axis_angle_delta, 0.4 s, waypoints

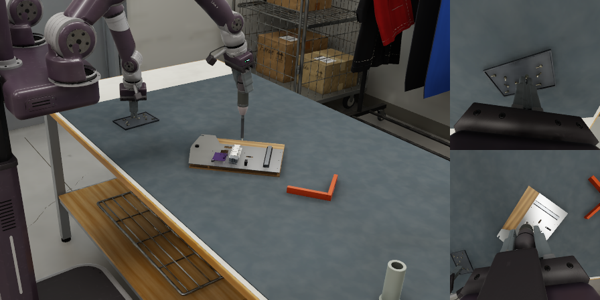R 612 -207 243, 29 0 -96, -3 -100 -1, 36. L 431 220 40, 9 21 -97, -89 45 1, 2. Base. Camera -435 -1485 845, 54 71 -45, 80 -60 2

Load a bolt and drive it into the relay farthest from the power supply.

right position: 0.0 0.0 0.1; gripper: 2.7
left position: 0.0 -0.2 -1.8; rotation: -0.24 -0.67 -0.70 0.6; gripper: 1.6
base: 0.0 0.0 0.0
